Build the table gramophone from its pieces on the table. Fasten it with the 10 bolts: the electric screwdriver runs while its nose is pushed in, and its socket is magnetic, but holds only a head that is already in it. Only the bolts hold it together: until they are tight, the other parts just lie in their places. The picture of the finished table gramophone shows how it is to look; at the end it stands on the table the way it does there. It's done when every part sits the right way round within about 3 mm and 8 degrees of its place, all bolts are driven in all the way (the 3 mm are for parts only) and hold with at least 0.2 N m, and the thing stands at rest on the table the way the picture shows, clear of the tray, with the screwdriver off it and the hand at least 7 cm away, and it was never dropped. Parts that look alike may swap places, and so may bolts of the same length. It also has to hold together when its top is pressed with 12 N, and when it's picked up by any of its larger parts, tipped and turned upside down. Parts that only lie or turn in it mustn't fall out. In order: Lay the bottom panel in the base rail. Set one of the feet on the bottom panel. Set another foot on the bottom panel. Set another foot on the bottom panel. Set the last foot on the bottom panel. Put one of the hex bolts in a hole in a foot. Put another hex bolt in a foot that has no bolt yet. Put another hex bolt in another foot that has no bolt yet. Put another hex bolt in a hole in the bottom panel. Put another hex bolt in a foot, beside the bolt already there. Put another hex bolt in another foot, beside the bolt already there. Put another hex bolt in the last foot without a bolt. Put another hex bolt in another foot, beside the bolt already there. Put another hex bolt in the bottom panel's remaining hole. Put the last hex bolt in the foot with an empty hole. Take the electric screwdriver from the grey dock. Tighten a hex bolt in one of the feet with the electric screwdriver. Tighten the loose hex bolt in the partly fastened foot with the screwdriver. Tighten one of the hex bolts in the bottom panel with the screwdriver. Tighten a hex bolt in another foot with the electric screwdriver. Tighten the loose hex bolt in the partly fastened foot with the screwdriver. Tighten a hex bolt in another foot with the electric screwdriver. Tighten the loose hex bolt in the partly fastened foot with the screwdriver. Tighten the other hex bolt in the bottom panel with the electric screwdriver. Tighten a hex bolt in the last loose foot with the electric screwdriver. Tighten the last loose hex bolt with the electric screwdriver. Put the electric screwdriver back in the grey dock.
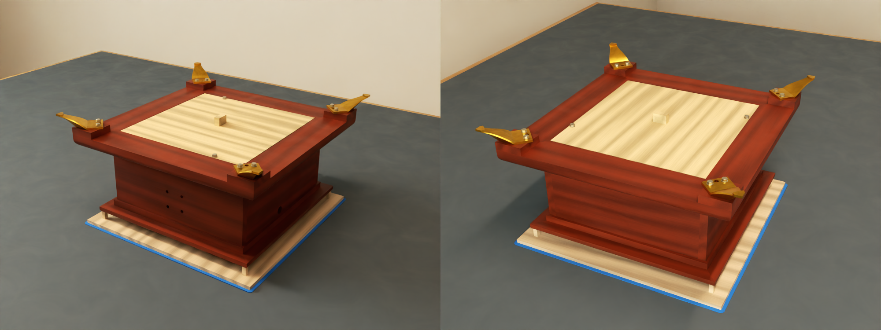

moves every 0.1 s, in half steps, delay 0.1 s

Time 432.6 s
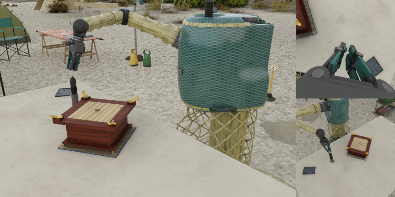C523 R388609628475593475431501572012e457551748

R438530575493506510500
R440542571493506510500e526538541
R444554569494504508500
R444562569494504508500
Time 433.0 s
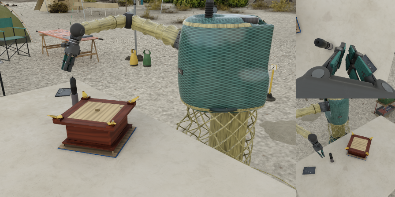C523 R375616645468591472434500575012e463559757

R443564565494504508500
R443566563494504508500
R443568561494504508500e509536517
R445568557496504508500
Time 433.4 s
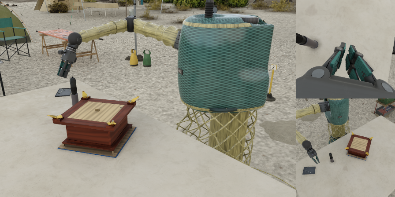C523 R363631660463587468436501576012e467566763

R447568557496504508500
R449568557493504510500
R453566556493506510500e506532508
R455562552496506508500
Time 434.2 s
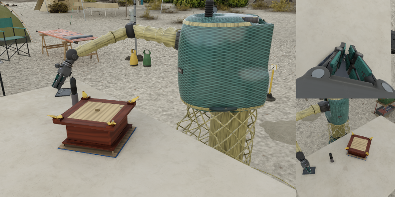C523 R343657682454581465440501580012e468577765

R498514502
hold
hold
R502498498
hold
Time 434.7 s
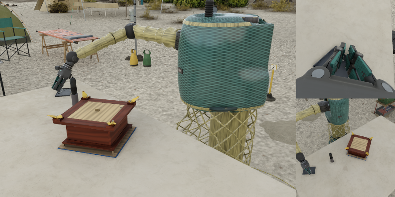C523 R343660683453581464440500580012e467578764

hold
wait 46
R502500500494500508500
R506504504487498519500
R510506507481498525500e536526534
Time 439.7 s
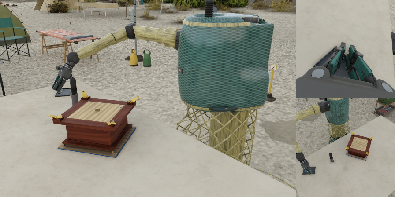C523 R343660683450578462440500580012e468579765

R510506507479500527500
R508508504479500527500
R508506506481498527500
R508510504485498517500
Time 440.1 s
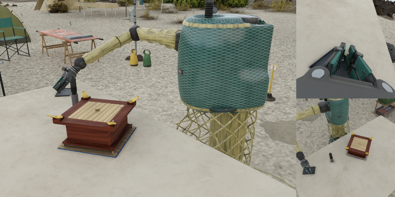C523 R345662684437561452439500579012e476584771

R502508504494500508500
R500506500
R502504498
R502504498
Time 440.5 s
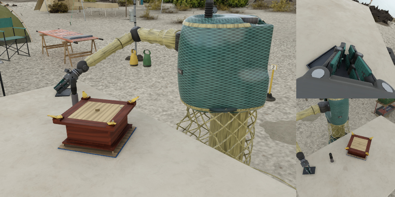C523 R345664685434555449439500579012e478585773

hold
hold
R500502498500500500494
R502502498500500500494
R500502498500500500492
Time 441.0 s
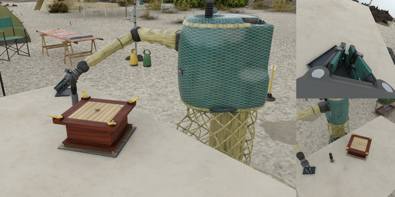C523 R345664685433554449439500579008e478586773

hold
hold
hold
hold
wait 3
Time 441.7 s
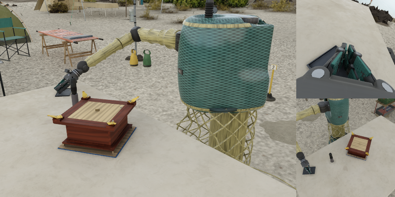C523 R345664685433554449439500579006e477586773

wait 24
R502500500
R502490500
R502476498
R505460490502500498500
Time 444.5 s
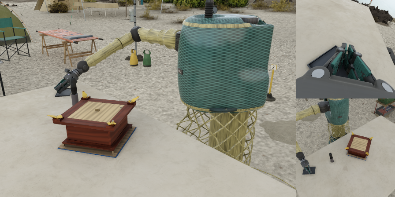C523 R345663685433554449439500579006e478585773

R511450481502498496500
R518444471504496494500e508490506
R522442463506496494500
R529440451506494492500
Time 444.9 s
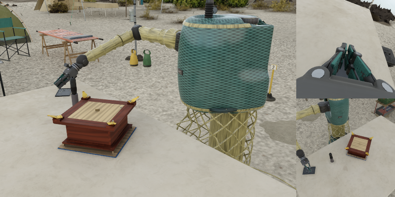C523 R348652680436558449438500578006e479583774

R535434440509492488500
R540432432511492487500
R540430430511492489500
R540432432511492489500e479476483
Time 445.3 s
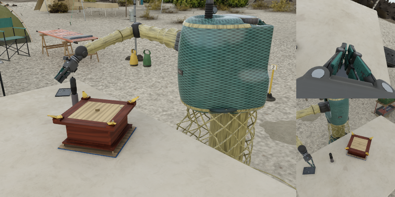C523 R355638668443565450434500575006e478578773

R540432434511492489500
R542434434511492489500
R542434432511492489500
R540432430513492487500
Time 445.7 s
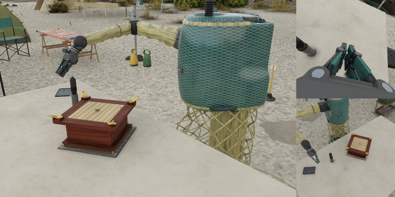C523 R364624654451573453430500571006e474572769

R540434426513492487500
R544440422513490489500e462464454
R550448423513490489500
R552464423515490487500
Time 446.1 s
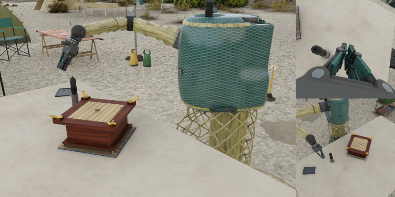C523 R373611638461582457426500567006e466564761

R554478419515490487500e455462440
R555494411517490487500
R553498411517490487500
R551502413517490487500e454468421
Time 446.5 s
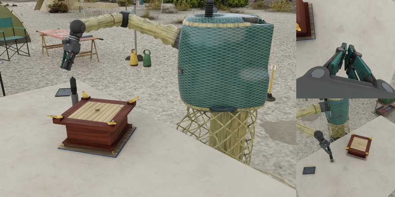C523 R384607620472589464421500561006e457556749

R551504415517490489500
R551508415517490489500e458474414
R551510415517490489500
R553514415517490489500e463478406
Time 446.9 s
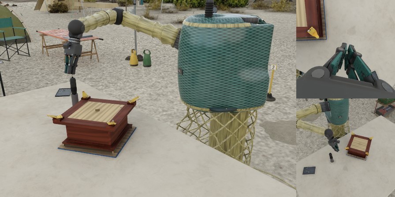C523 R394608602483595474417500555006e447549731

R553516415517490489500
R553520415517490489500e467484398
R551520413517490491500
R548524416517492491500e473492394
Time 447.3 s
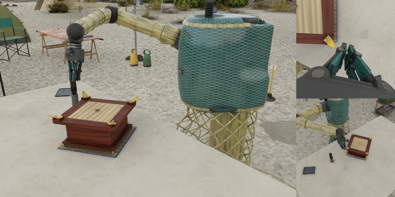C523 R405612583493599486413501549006e439544710

R544528420514492493500
R538536434512492495500e483506413
R528542453508494496500
R517540475504498496500
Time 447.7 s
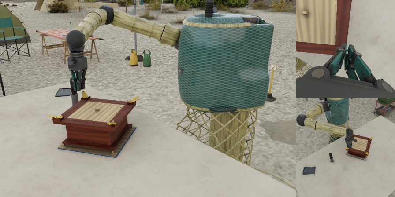C523 R414619567498600496410500544006e434543688

R507534490
R502520498
hold
hold
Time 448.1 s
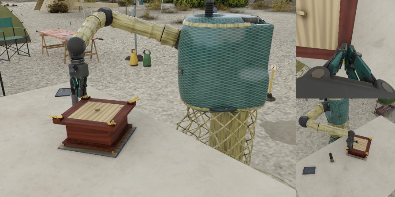C523 R415626565500600497410501543006e433545683

R500500500
hold
hold
hold
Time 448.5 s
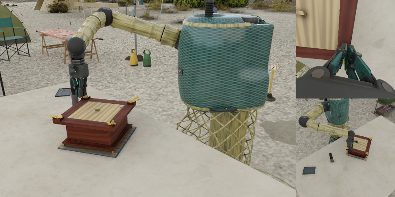C523 R415626565500600497410501543006e433545683

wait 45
R502500502
R502504504500500502500e500506504
R502508506500500504500
R502508506
R502504504
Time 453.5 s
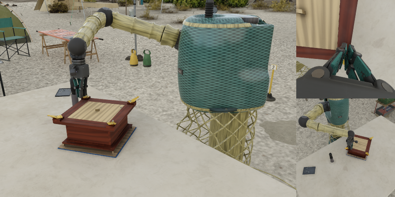C523 R415627566498600497410500543006e433546684

R502504500
R502504500
R502504500
hold
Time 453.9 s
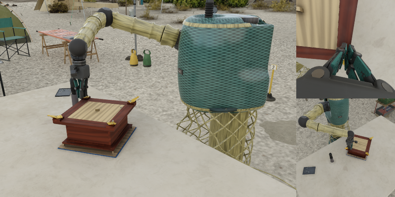C523 R415628566498600497410499543006e433546685

R502504500
R500506500506500496500
R498508498518500491500
R496508494527500487500e495502436
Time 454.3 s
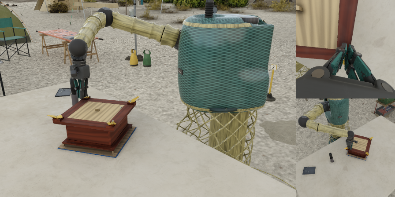C523 R416628567499600499410500543006e433546684

R496508492529500487500
R498508492529500487500
R498510494531500488500
R498508494524500491500
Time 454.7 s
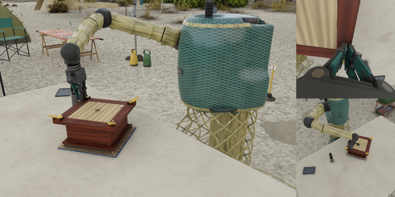C523 R415630566509598519410500543006e432546669

R500506496512500495500
Re498508494
hold
hold
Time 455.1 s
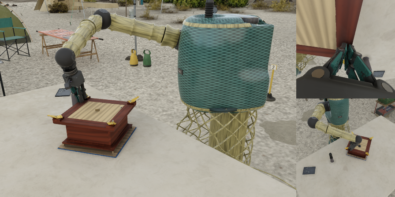C523 R415631565514594530410500543006e432547661

hold
hold
hold
hold
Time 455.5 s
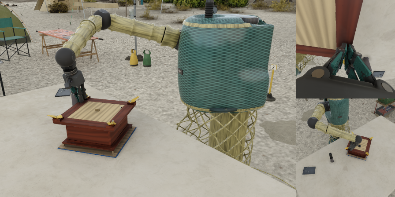C523 R415631565514594530410500543006e432548662

hold
hold
hold
hold
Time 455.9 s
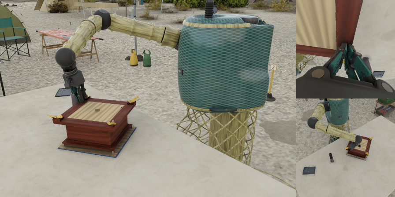C523 R415631565514594530410500543006e432548662

hold
hold
hold
hold
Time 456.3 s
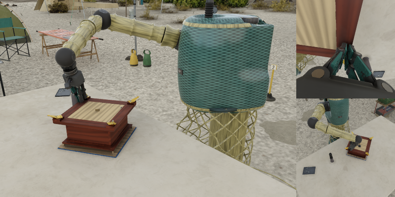C523 R415631565514594530410500543006e432548662

hold
hold
hold
hold
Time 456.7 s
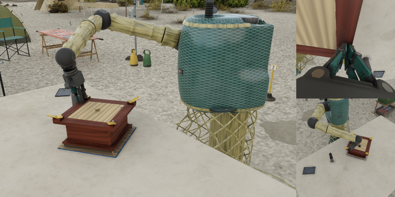C523 R415631565514594530410500543006e432548662

hold
hold
hold
hold
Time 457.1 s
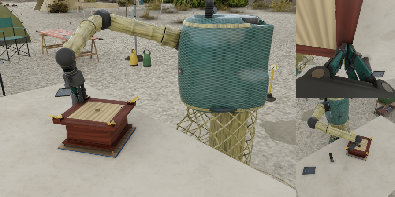C523 R415631565514594530410500543006e432548662

hold
hold
hold
hold
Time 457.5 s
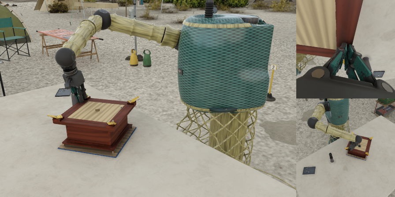C523 R415631565514594530410500543006e432548662

hold
hold
hold
hold
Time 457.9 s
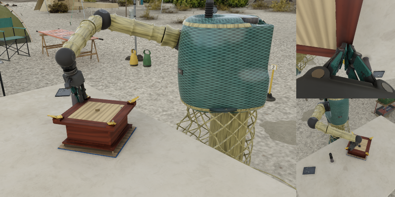C523 R415631565514594530410500543006e432548662

hold
hold
hold
hold
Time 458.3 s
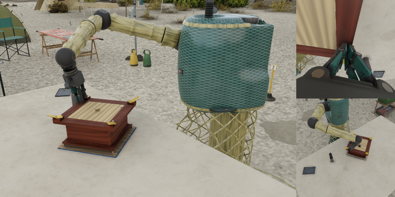C523 R415631565514594530410500543006e432548662

hold
hold
hold
hold
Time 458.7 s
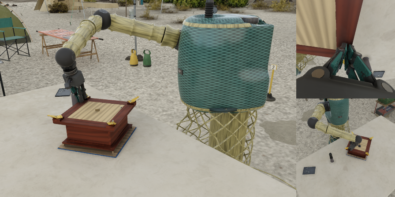C523 R415631565514594530410500543006e432548662

hold
hold
hold
hold
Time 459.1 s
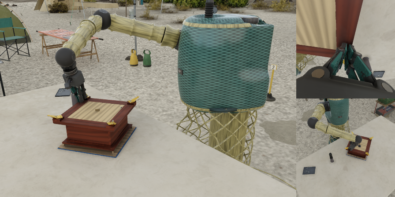C523 R415631565514594530410500543006e432548662

hold
hold
hold
hold
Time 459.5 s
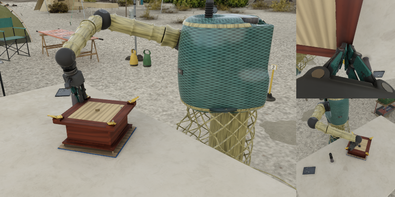C523 R415631565514594530410500543006e432548662

hold
hold
hold
hold
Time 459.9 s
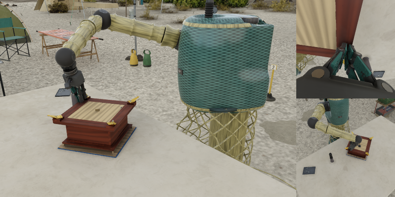C523 R415631565514594530410500543006e432548662

hold
R500498498500500500515
R500498498500500502506
hold
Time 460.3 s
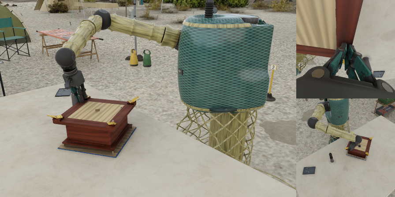C523 R415631565514594530410500543015e432548661

hold
hold
hold
hold
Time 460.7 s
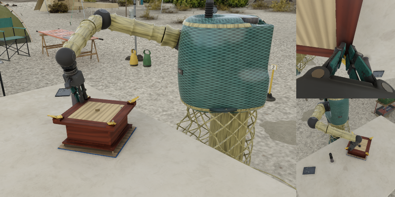C523 R415631565513594530410499543012e432547661

hold
hold
hold
hold
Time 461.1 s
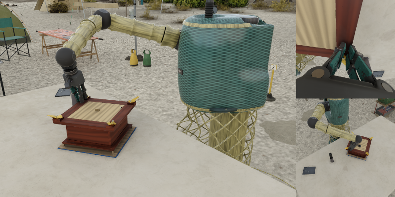C523 R415631565513595530410499543012e432547661

hold
hold
hold
hold
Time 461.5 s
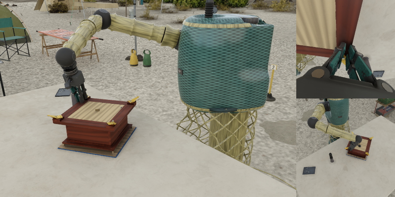C523 R415631565513595530410499543012e432547661

hold
hold
hold
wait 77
R500492500
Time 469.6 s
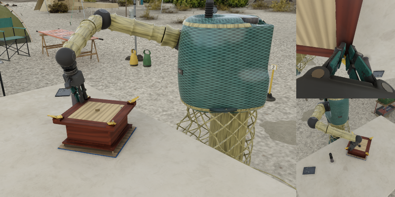C523 R415631565513595530410499543012e432547661

R500480500
R498462504500502500500e503486510
R493448510498502500500
R485444523496504502500
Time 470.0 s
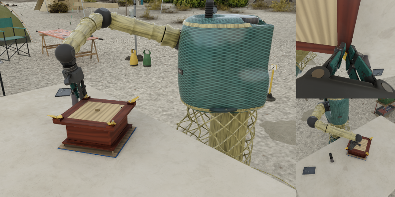C523 R414625565514595529410499544012e432545662

R476446539492506504500e505474556
R467454558488510505500
R458466574486512507500e507490598
R452478584485514509500
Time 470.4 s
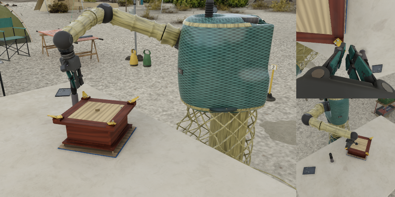C523 R408614575512597522413499549012e434540674

R449486587483514509500e512504611
R449488585483514509500
R449492585483514509500e519512603
R449490585485516511500
